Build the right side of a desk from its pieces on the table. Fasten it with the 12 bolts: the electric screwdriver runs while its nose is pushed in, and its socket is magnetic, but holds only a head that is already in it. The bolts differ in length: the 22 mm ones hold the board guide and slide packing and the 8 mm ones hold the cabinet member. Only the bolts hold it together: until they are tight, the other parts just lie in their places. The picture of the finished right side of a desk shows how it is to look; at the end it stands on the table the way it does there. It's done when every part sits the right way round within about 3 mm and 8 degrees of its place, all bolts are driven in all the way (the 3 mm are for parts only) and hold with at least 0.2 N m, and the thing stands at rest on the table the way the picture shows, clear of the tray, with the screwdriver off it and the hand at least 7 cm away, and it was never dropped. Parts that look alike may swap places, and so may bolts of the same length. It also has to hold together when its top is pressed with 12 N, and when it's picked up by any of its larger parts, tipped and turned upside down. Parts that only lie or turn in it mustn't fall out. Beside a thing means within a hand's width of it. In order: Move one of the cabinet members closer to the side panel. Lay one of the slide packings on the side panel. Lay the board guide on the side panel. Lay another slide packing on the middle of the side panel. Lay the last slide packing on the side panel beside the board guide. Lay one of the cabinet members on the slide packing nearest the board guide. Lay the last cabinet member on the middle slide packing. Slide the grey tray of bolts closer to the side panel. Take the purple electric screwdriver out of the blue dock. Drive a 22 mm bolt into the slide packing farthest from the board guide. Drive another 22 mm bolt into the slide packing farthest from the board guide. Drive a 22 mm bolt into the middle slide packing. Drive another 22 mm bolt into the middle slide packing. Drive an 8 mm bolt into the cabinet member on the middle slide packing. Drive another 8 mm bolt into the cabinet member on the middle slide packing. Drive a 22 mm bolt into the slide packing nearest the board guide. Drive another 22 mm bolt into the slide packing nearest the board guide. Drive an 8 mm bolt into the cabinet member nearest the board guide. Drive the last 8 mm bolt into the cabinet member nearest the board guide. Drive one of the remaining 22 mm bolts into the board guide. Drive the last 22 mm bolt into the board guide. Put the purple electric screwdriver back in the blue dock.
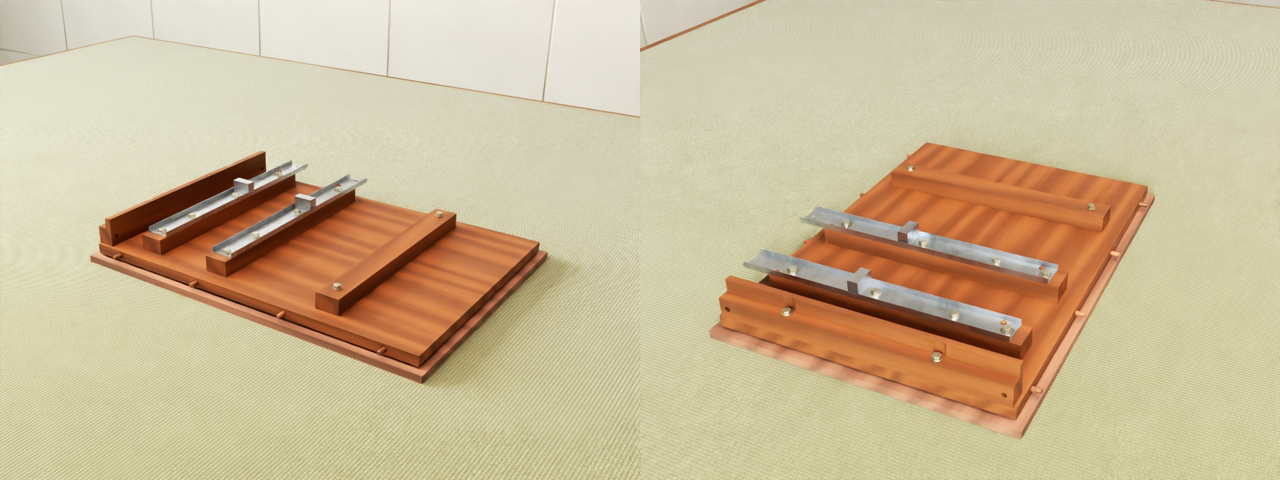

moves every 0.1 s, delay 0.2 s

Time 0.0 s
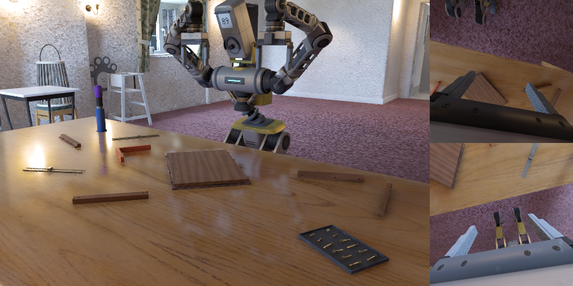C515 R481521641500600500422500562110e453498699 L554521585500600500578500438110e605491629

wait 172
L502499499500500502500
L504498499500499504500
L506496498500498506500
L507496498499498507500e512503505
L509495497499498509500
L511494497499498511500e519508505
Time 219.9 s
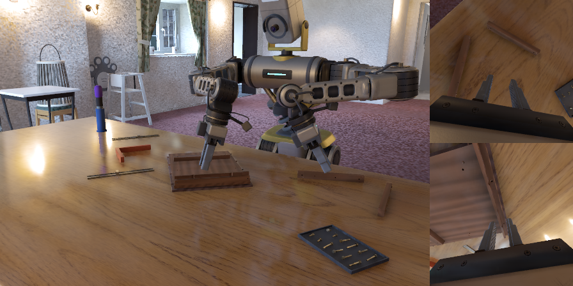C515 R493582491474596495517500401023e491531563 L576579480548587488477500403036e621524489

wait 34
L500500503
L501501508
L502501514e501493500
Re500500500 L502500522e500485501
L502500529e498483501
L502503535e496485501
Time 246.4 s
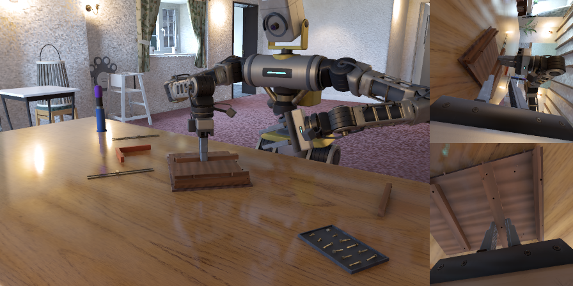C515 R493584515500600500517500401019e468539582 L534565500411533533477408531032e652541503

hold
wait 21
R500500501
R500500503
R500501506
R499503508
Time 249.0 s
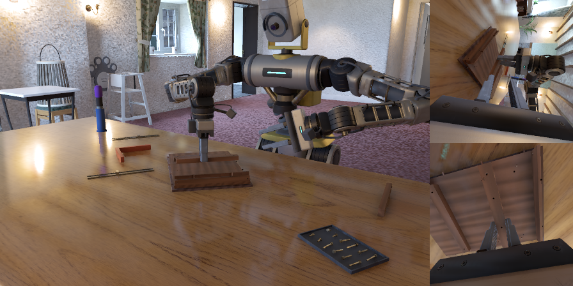C515 R493584515500600500517500401019e468539582 L534565500411533532476408531032e652541503

R498505510
R498507509
R499509506
R499509503501500500500
R500509502
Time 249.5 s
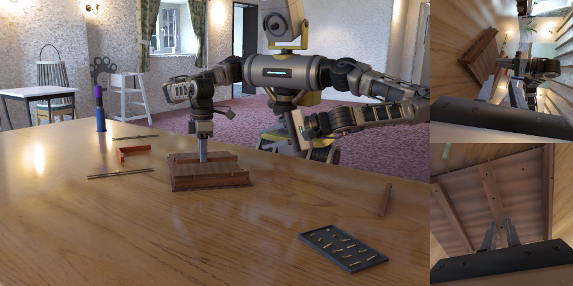C515 R492587519500600499517500401019e466541586 L534565500411533532476408531032e652541503

R501507500
R501506500
R501504500
R500503500
R500502500
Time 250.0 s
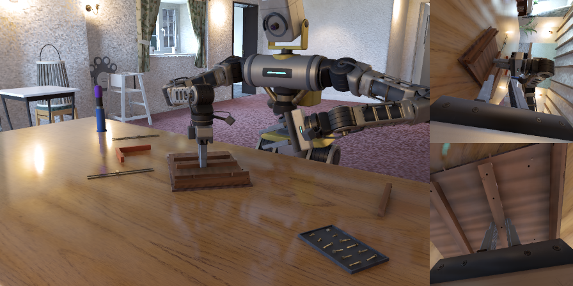C515 R492591520500600500517500401019e466543586 L534565500411533532476408531032e652541503

R500502500
R499502500
hold
R499501500
R500502500
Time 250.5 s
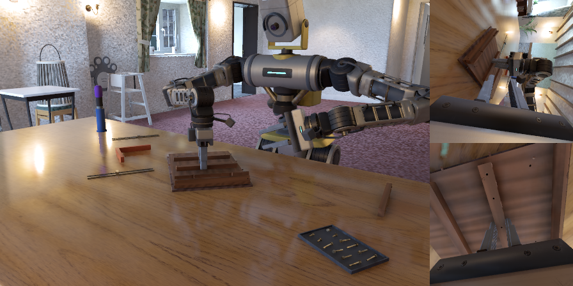C515 R492592520500600500517500401019e466544586 L534565500411533532476408531032e652541503

R500502500
hold
R500501500
hold
hold
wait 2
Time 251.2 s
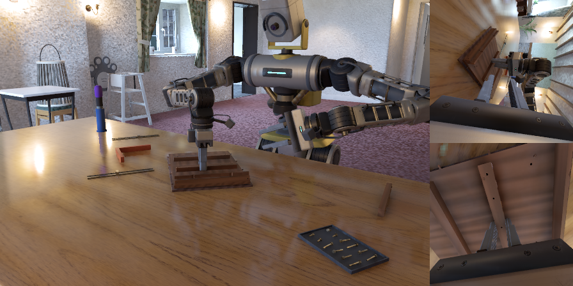C515 R492593520499600500517500401019e466544586 L534565500411533532476408531032e652541503

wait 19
R500500500500499499515
R500500499500499499510
hold
R501500500500500500500
hold
R500499500
R500497500
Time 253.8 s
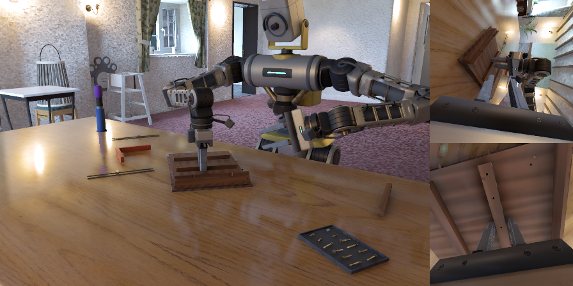C515 R492593519500600500517500402029e466544586 L534565500411533532476408531032e652541503

R499492500
R499488500
R500485500
R501483501
R500484500
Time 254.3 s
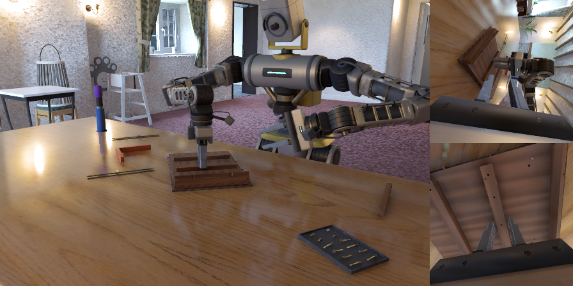C515 R492589519500600500517500402029e466542586 L534565500411533532476408531032e652541503

R500488500
R500493500
R500497500
hold
hold
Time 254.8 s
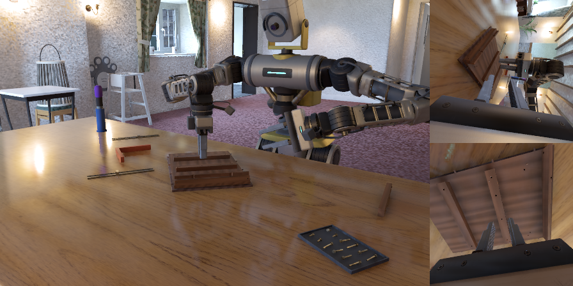C515 R492582520500600500517500402029e465539585 L534565500411533532476408531032e652541503

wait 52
L504502498499500498500
L509505495498500494500
L517508490496500487500
L524511485493500481504
L533514482491500475500
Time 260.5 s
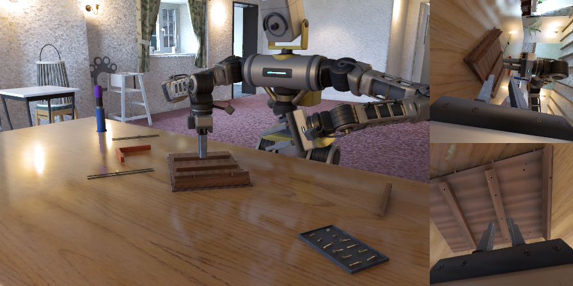C515 R492582520500600500517500402029e465539586 L538567497415543531467412534032e653538503

L541516479490499471500
L544515477489499470500
L544514477489499469500
L543514477489499469500
L543513477489499469500
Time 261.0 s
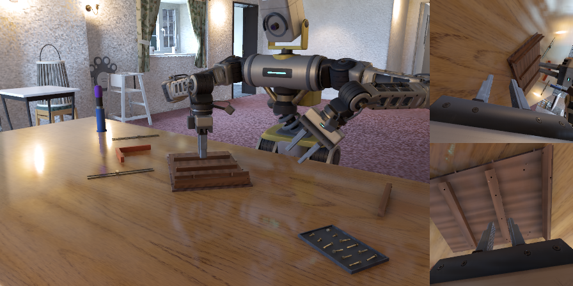C515 R492582520500600500517500402029e465539585 L560574486449584518429447546036e654532503

L540511479490500472500
L535508481492500475500
L525505485494500481500
L515504490496500488500
L507502496498500494500
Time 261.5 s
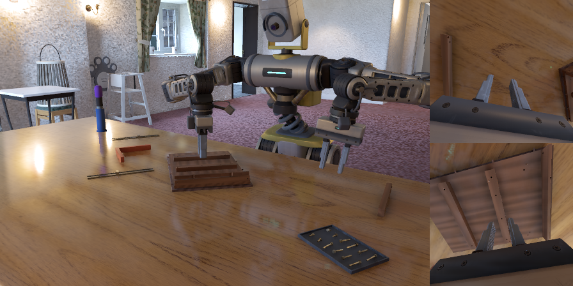C515 R492582520500600500517500402029e465539585 L580579475494600502413494550036e650532500

hold
L500500500
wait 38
L501501499
L505501497
L510501494
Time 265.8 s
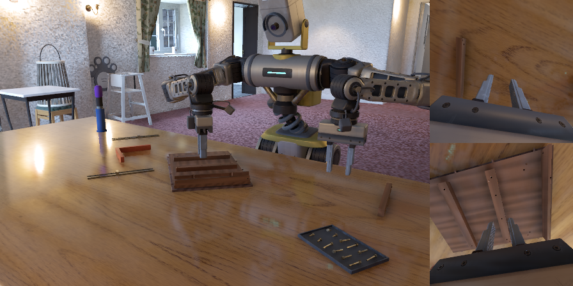C515 R492582520500600500517500402029e465539585 L581580474499600500413499550036e649532500

L516502489
L521503484
L527503480500501499500
L531503479
L531504479
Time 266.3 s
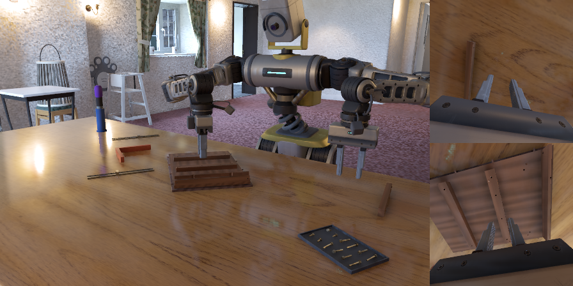C515 R492582520500600500517500402029e465539586 L590581468500600500413499550036e654530503

L528506482
L521506487
L514506491
L507506496
L503505499
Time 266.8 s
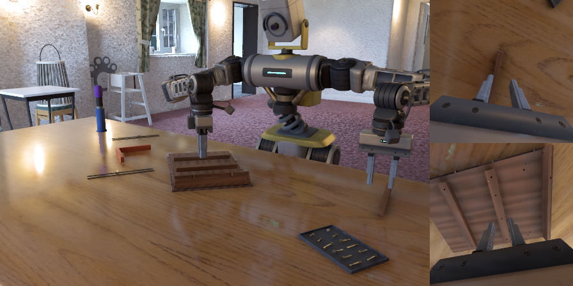C515 R492582520500600500517500402029e465539586 L604584459500600500414500551036e658529506

hold
hold
hold
hold
hold
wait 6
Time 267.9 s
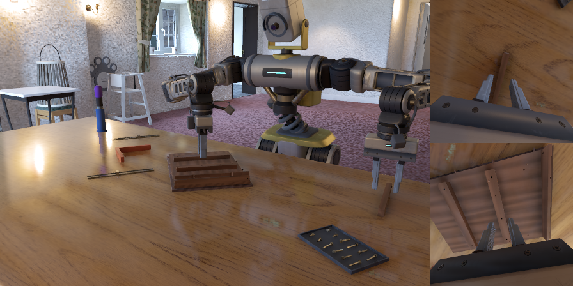C515 R492582520500600500517500402029e465539585 L605585458500600500414500550036e659529506

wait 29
L500503501
L500507501
L501512502
L500515502
L500516502
L501515502
L501511501
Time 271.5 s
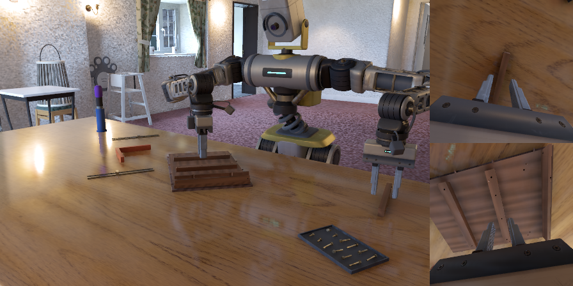C515 R492582520500600500517500402029e465539586 L605591459500600500414500551036e659530506

L500508500
L500506499
L500504498
hold
hold
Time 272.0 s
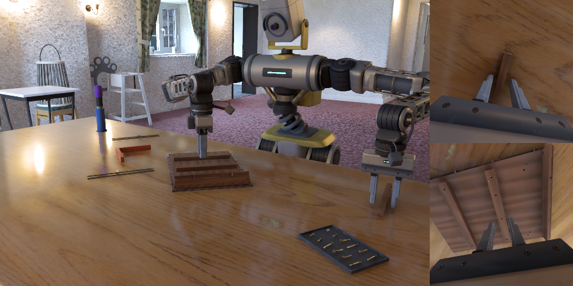C515 R492582520500600500517500402029e465539585 L606596459500600500414500550036e659531506

L500500500500500500464
hold
hold
hold
hold
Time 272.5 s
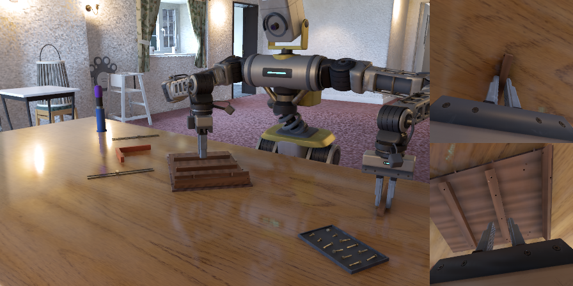C515 R492582520500600500517500402029e465539585 L605596459500600500414500551013e659531506

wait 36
R502499501500501500500 L500498500
R507496502500504500500 L501495500
R513491503499508500500e500495499 L500491500500499500500
R520486505497512501500 L498486502501498500500
R527482506495515502505e500490497 L494483506502494499500
R534478506493517502500e501484494 L487482512504489497500
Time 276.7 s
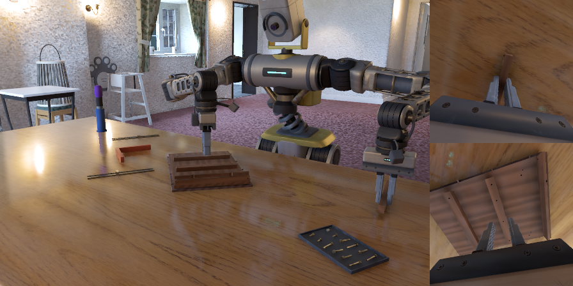C515 R497579521499600498506498400029e465538585 L605592459500600501413500549013e659530506

R537476506490518502507e502479493 L480482518507483495500e486501489
R538477505487517502500 L472484525509477493500
R539477504485514503503 L467485530510473492500
R539477505482511504500e511481486 L466486532510472490500
R538475506479509505500e513471486 L466486532510472489500e469504484
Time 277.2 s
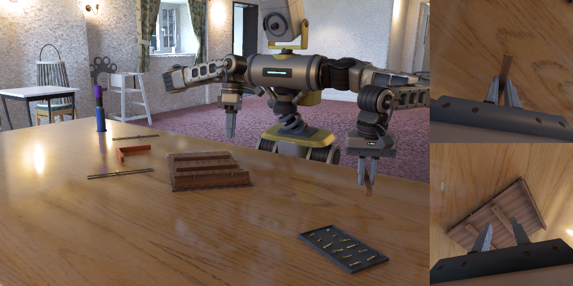C515 R517566524491597478476477406044e468530580 L593583470507599515401505516013e650532500

R536474506476507506500e518465484 L466486532510472488500
R533476504476505507500e522462484 L466487532509472486500e468494486
R526484500479503506500e524465486 L465489532508472484500e466490487
R518491496484502505500e521473490 L464486531507473483500e465485488
R509499493490501503500 L464486531507474483500e464483491
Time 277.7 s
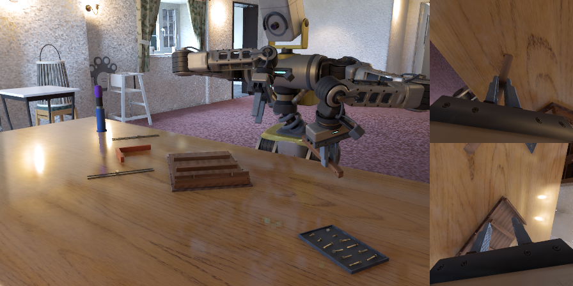C515 R536554526476578442472438427044e478511572 L574576488517591538410530467013e632531492

R503505492495500502500 L465486530506474482500e463487493
R499505493 L464485531506475480500
R498505496 L465486530506477480500e462496498
R499502497 L469487527505480482500
L476491522503485485500
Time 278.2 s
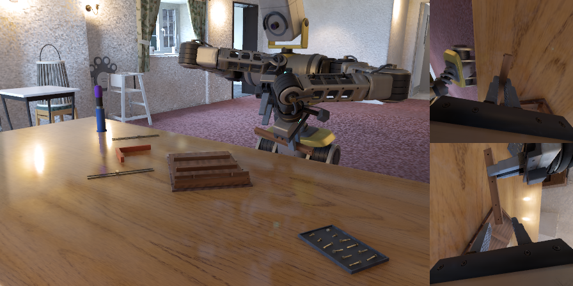C515 R538555523473571435473429434044e482508570 L554568505525578558450562439013e611524489

L484495514502490490500
L491496507501494494500
L496498503501497498500
hold
L500500500
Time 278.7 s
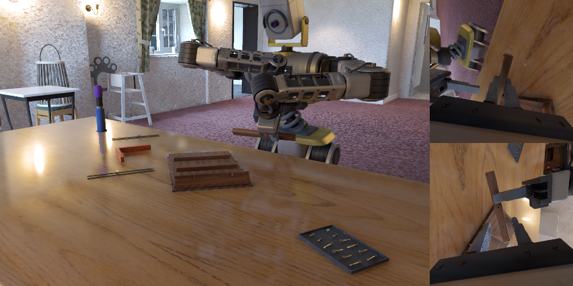C515 R538555523474571435473430434044e482508570 L546565512527571566473571435013e602524489

hold
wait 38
R499502498
R498505496
R497508494
R496510493500500501500
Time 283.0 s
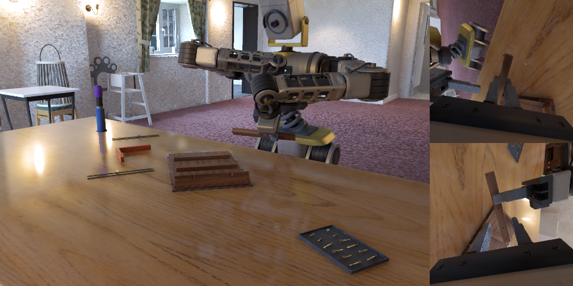C515 R537556522474571435473430434044e482508570 L546565512526571566473571435013e603524489

R495511492
R495511492
R496509493
R498506494
R498505495
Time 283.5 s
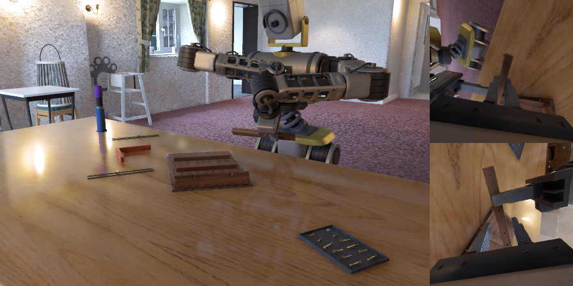C515 R535562518473571435474429434044e481511570 L546565512526571566473571435013e603524489

R499504496
R499503497
R499503497
R499502497
R499501498
